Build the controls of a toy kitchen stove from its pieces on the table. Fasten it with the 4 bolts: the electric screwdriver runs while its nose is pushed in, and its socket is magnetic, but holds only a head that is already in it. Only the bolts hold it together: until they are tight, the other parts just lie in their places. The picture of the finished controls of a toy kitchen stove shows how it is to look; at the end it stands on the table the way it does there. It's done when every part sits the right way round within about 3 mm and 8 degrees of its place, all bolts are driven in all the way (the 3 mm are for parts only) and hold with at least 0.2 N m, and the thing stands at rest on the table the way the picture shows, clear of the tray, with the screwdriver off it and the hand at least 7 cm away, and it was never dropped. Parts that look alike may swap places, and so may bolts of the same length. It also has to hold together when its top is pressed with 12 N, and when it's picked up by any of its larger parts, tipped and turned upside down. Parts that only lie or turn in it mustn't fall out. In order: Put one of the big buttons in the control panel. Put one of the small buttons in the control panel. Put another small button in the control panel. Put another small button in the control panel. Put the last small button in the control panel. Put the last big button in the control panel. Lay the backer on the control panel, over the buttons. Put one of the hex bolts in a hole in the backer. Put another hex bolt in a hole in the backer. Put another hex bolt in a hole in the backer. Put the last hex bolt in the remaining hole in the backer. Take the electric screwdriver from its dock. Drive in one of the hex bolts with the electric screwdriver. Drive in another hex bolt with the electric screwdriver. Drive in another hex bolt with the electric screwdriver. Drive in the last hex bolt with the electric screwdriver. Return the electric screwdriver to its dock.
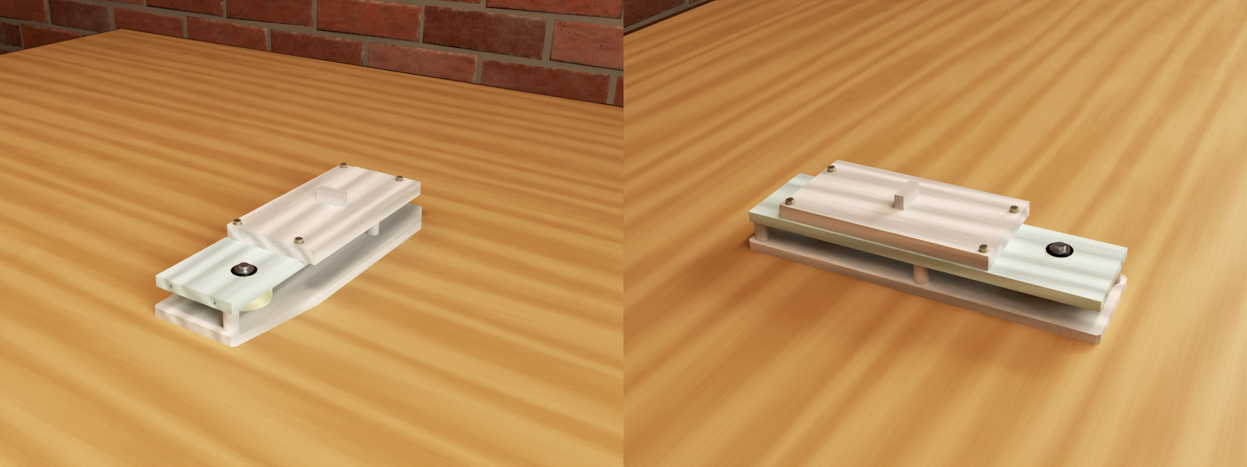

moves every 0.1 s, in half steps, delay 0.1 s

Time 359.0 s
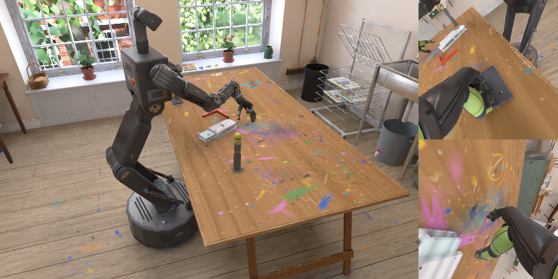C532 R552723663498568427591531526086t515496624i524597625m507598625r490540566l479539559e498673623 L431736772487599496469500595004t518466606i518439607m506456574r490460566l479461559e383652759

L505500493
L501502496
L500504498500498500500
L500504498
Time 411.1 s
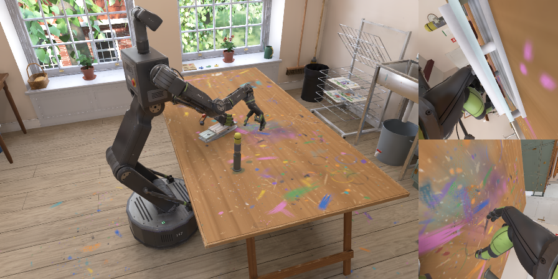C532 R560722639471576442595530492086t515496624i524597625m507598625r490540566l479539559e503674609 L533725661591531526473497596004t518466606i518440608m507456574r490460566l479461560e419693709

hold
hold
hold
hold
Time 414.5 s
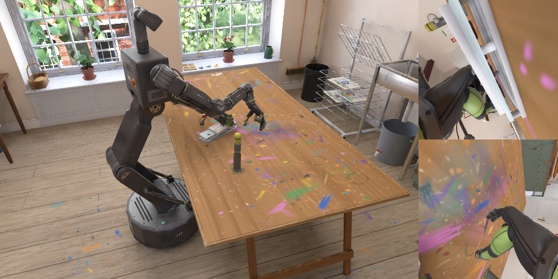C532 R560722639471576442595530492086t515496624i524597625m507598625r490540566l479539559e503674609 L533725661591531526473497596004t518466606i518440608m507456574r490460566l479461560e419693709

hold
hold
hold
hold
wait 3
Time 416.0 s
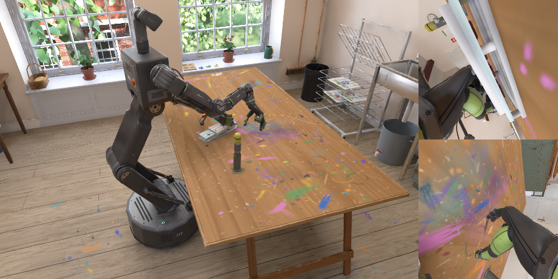C532 R560722639471576442595530492086t515496624i524597625m507598625r490540566l479539559e503674609 L533725661591531526473497596004t518466606i518440608m507456574r490460566l479461560e419693709

hold
hold
hold
hold
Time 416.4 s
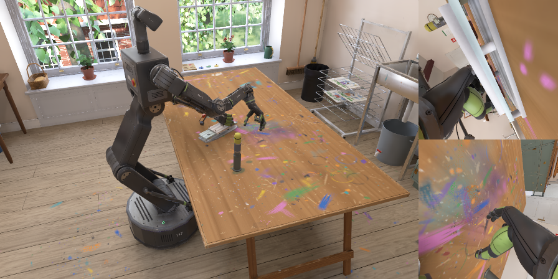C532 R560722639471576442595530492086t515496624i524597625m507598625r490540566l479539559e503674609 L533725661591531526473497596004t518466606i518440608m507456574r490460566l479461560e419693709

hold
hold
hold
hold
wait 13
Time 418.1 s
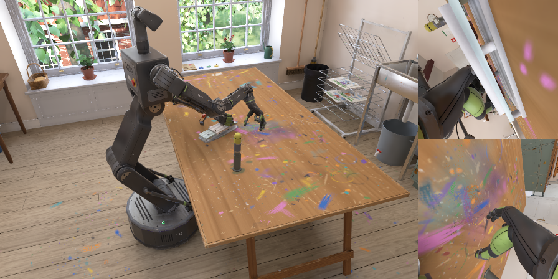C532 R560722639471576442595530492086t515496624i524597625m507598625r490540566l479539559e503674609 L533725661591531526473497596004t518466606i518440608m507456574r490460566l479461560e419693709

hold
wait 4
L498496500
L498494500
L498490502
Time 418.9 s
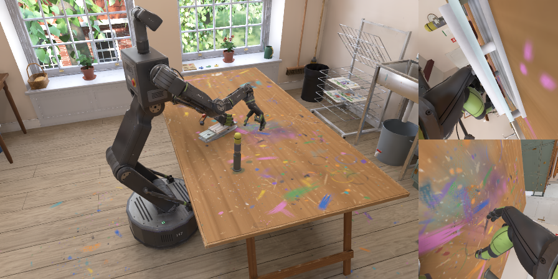C532 R560722639471576442595530492086t515496624i524597625m507598625r490540566l479539559e503674609 L533725661591531526473497596004t518466606i518440608m507456574r490460566l479461560e419693709

L498486502
L496478499
L490472499
L484464498
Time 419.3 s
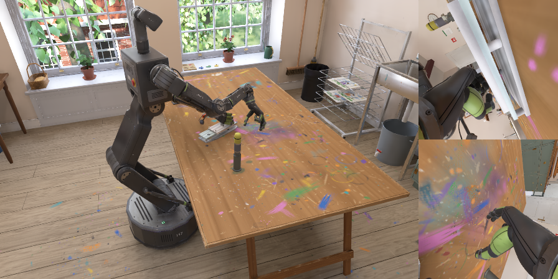C532 R560722639471576442595530492086t515496624i524597625m507598625r490540566l479539559e503674609 L533723660591531526473497596004t518466606i518440608m507456574r490460566l479461560e420693711

L476458495
L478454495
L490456503501498504500
L502456514501492510500
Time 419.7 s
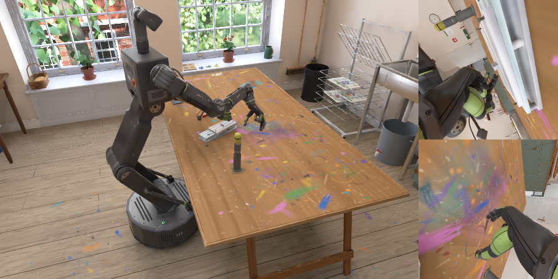C532 R560722639471576442595530492086t515496624i524597625m507598625r490540566l479539559e503674609 L529715660591531526473497596004t518466606i518440608m507456574r490460566l479461560e419691715

L510458528500486514500
L517460543501480520500
L522464561501474526500
L527474574498470530500
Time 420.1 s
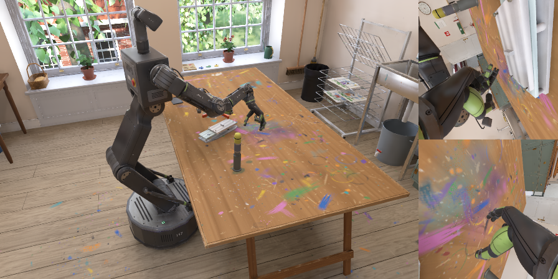C532 R560722639471576442595530492086t515496624i524597625m507598625r490540566l479539559e503674609 L531706666585540535465493593004t518466606i518440608m507456574r490460566l479461560e425686720

L530488583498468532500
L530498581496468530500
L527506572494470528500
L521510557495476524500
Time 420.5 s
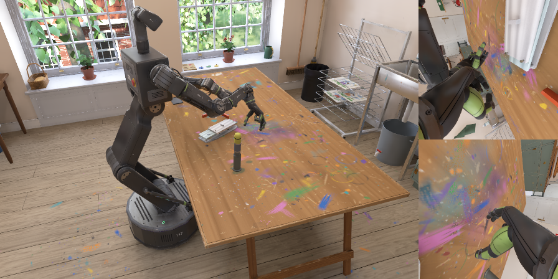C532 R560722639471576442595530492086t515496624i524597625m507598625r490540566l479539559e503674609 L537704683564558551447484583004t518466606i518440608m507456574r490460566l479461560e434678723

L514510544496480518500
L508512531496484514500
L505510521497488510500
L502506514499492506500
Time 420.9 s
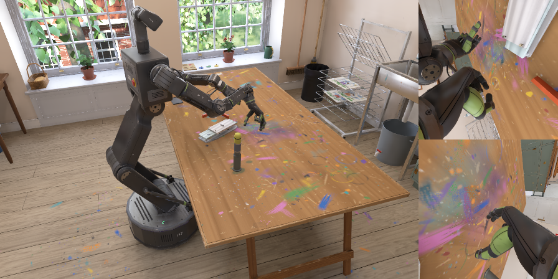C532 R560722639471576442595530492086t515496624i524597625m507598625r490540566l479539559e503674609 L540708694546568557437479575004t518466606i518440608m507456574r490460566l479461560e439674722

hold
hold
L498498500
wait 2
B498500498
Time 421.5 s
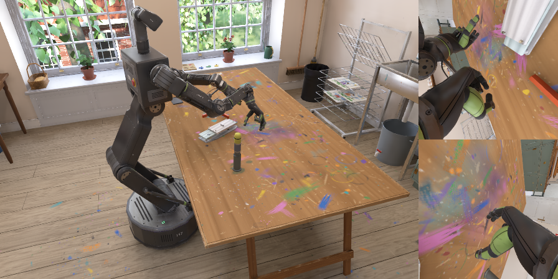C532 R560722639471576442595530492086t515496624i524597625m507598625r490540566l479539559e503674609 L540709695542569559435477573004t518466606i518440608m507456574r490460566l479461560e440673721

B489501487
B474504469
B460506453
B451508443
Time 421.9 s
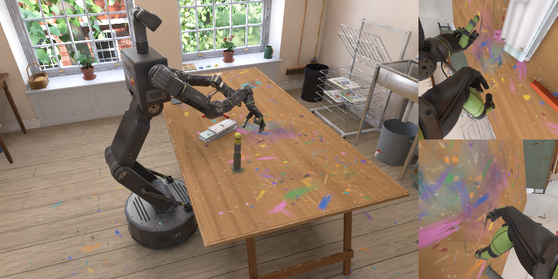C532 R557723631468576443594531488086t515496624i524597625m507598625r490540566l479539559e497675603 L540710689544570557439477576004t518466606i518440608m507456574r490460566l479461560e439674718

B448508440
B452508444
B462506455
B477503472
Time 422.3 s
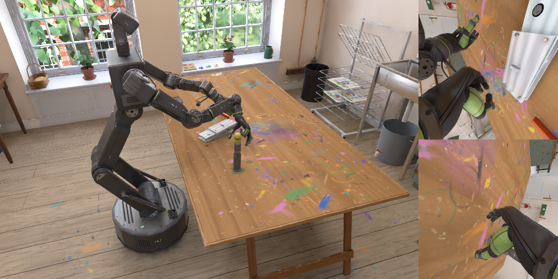C532 R532721598460577450591530472086t515496624i524597625m507598625r490540566l479539559e471675581 L524708657554569549452477585004t518466606i518440608m507456574r490460566l479461560e433674704

hold
hold
hold
hold
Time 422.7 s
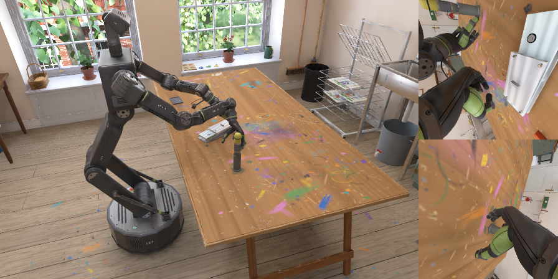C532 R526722590457576452590530468086t515496624i524597625m507598625r490540566l479539559e463674577 L521709650556569546457477587004t518466606i518440608m507456574r490460566l479461560e431673700

hold
hold
hold
hold
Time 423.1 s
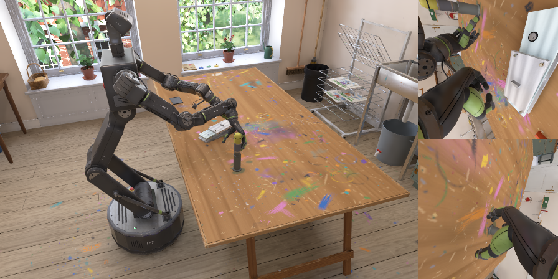C532 R526722590457576452590530468086t515496624i524597625m507598625r490540566l479539559e463675576 L521709650556569546457477587004t518466606i518440608m507456574r490460566l479461560e431674701

hold
hold
hold
hold
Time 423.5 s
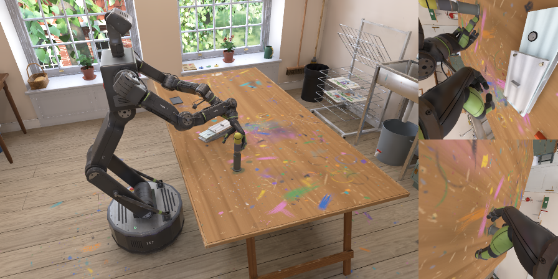C532 R526722590457576452590530468086t515496624i524597625m507598625r490540566l479539559e463674576 L521709650555569546457477587004t518466606i518440608m507456574r490460566l479461560e431673700

hold
hold
hold
hold
R499486496 L501498506499496504500
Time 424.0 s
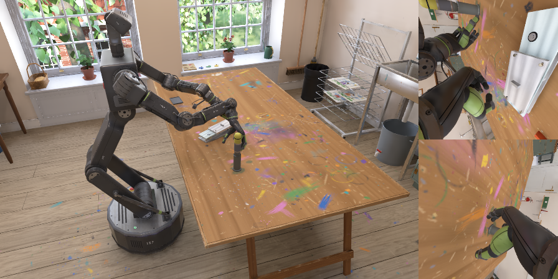C532 R526722590457576452590530468086t515496624i524597625m507598625r490540566l479539559e463674576 L521709650556569546457477587004t518466606i518440608m507456574r490460566l479461560e431673700

R501470490502496498500 L504498513499490510500
R504456482505490495500 L511496522498482516500
R503448476509482491500t500502500i500498500m500499500 L514498530497474520500
R500436468516472488500t500513500i500487500m500488500 L515498542495468526500
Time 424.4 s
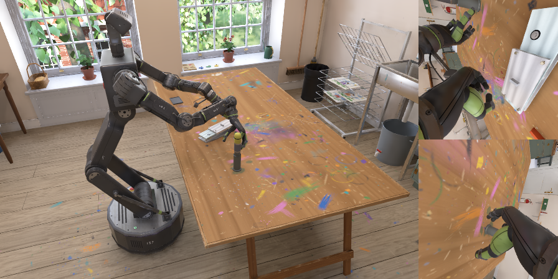C532 R527717588460578452591529471086t515496624i524597625m507598625r490540566l479539559e463675572 L523709653547573549452475584004t518466606i518440608m507456574r490460566l479461560e433672699

R500422458522464485500t500513500 L515498556492460531500
R499412449526458485500t500511500i500489500m500488500 L510498566490456533500
R499408445530454488500i500496500m500495500 L503500571490456533500
R501408444532452490500m500499500 L494502574488456533500
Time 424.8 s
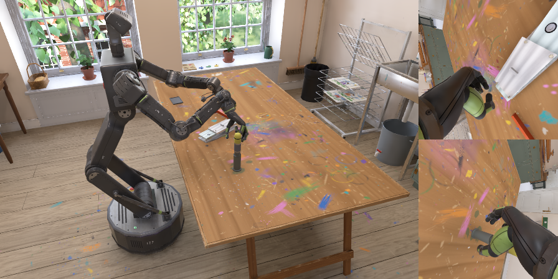C532 R528702580481588457598521500061t515509624i524584625m507586625r490540566l479539559e458676553 L525710664515583554437467570004t518466606i518440608m507456574r490460566l479461560e439665694

R501410444533450492500t500508500i499496500m500497499r500500498l500500499 L488502573484454530500
R499418445535450496500t500513499i499493500m500494499r500500497l501500497 L482502574484454528500
R497428445534452498500t500499500i500501500m500499500r500500501l500500501 L476502576482454528500
R498444451530456502500r500500502 L470502573480452526500
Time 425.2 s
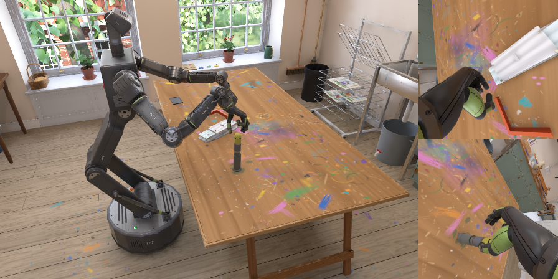C532 R529684568499597475591511539048t515517624i523579625m507581625r490540564l479539558e453671535 L522711679478588543425457550004t518466606i518440608m507456574r490460566l479461560e443658693

R499460462526462503500l500500502 L465504570481452524500
R498476471520470505500i500501500 L459506567481454524500
R497490479516478504500 L453508564479454521500
R498504488510484503500 L450506560477452519500
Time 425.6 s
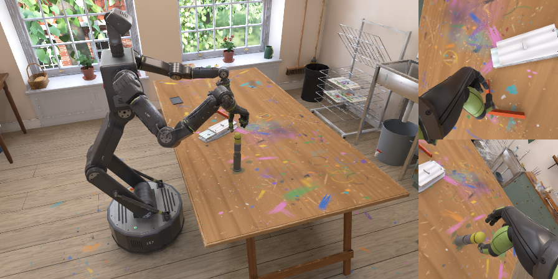C532 R529675560502600495576502565055t515512624i524582625m507582625r490540566l479539560e451666528 L514713693450585517420448530004t518466606i518440608m507456574r490460566l479461560e444653698

R497514492506490501500 L447508554480454517500
R497514496 L448508544482460516500
L455508532484466512500
L467506522487474508500
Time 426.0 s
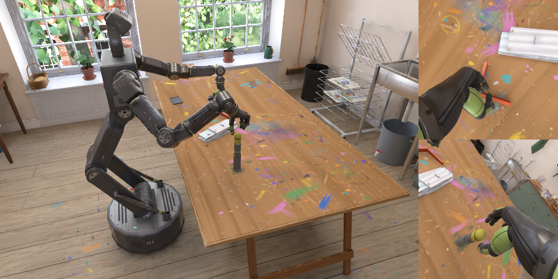C532 R529678558501600500570499571055t515512624i524582625m507582625r490540566l479539560e450667527 L503714703439578485421440511004t518466606i518440608m507456574r490460566l479461560e438658708

L476506513491482505500
L481506510494488503500
L483508508496492503500
L487506506
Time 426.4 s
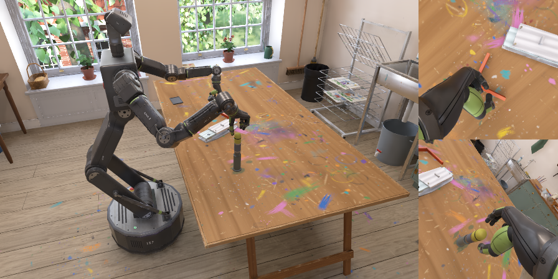C532 R529678558501600500570499571055t515512624i524582625m507582625r490540566l479539560e450667527 L498716706439574470422437504004t518466606i518440608m507456574r490460566l479461560e434662713

hold
hold
hold
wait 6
R496506499
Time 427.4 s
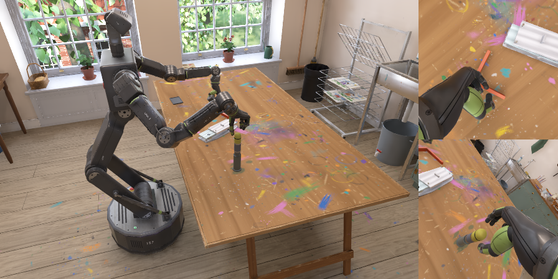C532 R529678558501600500570499571055t515512624i524582625m507582625r490540566l479539560e450667527 L497717707439573469423437503004t518466606i518440608m507456574r490460566l479461560e433663713

R496524499
R496540501
R497552504
R497558504
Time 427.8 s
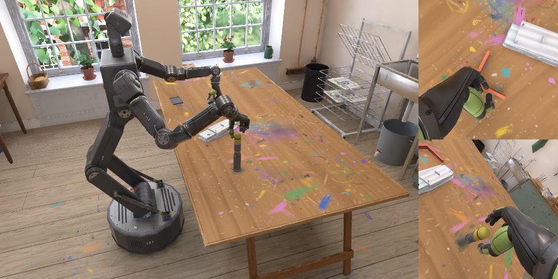C532 R529683558501600500570500571055t515512624i524582625m507582625r490540566l479539560e449669527 L497717707439573469423437503004t518466606i518440608m507456574r490460566l479461560e433663713

R496558501
R496550501500500500500
R498538502
R498528502
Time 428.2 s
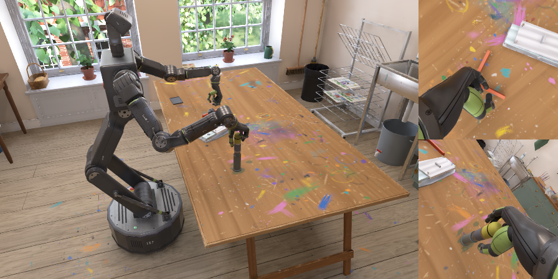C532 R529696558500600500570500571055t515512624i524582625m507582625r490540566l479539560e445673528 L497717707439573469423437503004t518466606i518440608m507456574r490460566l479461560e433663713

R498520502
R496512501
hold
hold
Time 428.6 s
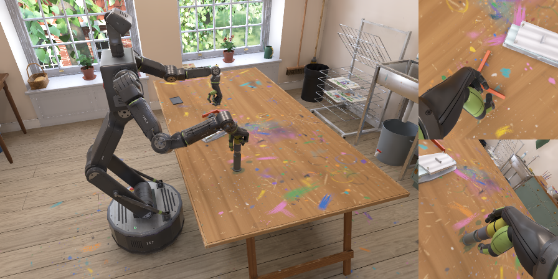C532 R529701558500600500570500571055t515512624i524582625m507582625r490540566l479539560e443675529 L497717707439573469423437503004t518466606i518440608m507456574r490460566l479461560e433663713

Rt500505500i500495500m500495500
Rt500506500
Ri500495500m500495500
Rt500504500i500496500m500496500
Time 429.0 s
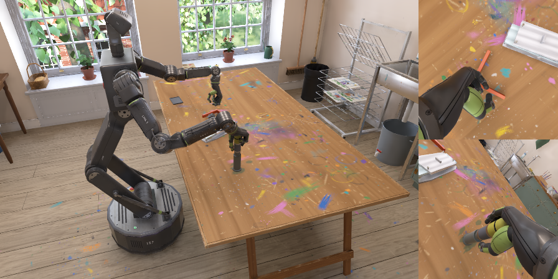C532 R529701558500600500570500571047t515516624i524578625m507578625r490540566l479539560e443675529 L497717707439573469423437503004t518466606i518440608m507456574r490460566l479461560e433663713

Rt500505500r500500499l500500499
Rt501513498i500493499m500494499r500500497l500500498
Rt501517497i499491499m500491498l500500497
R498498502t502522494i499487498m499488497r500500497
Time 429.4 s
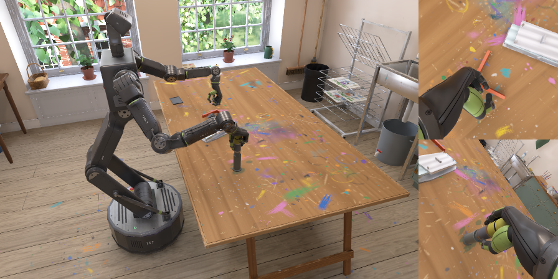C532 R529701558500600500570500571031t516525624i523572625m506573625r490540564l479539558e443675529 L497717707439573469423437503004t518466606i518440608m507456574r490460566l479461560e433663713

Rt502524492i499487497m499486496r500500497l501501497
Rr500500497
Rt502525491i499487496m500486495r500500497l500501498
Rm500486495r500500497l500500498
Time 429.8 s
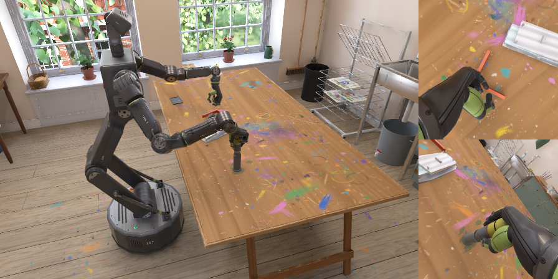C532 R529701558500600500570500571026t516528623i524568625m506570625r490540561l479540555e443675529 L497717707439573469423437503004t518466606i518440608m507456574r490460566l479461560e433663713

Rl500500498
Ri498487497r500501497l500500498
Rl500501498
hold
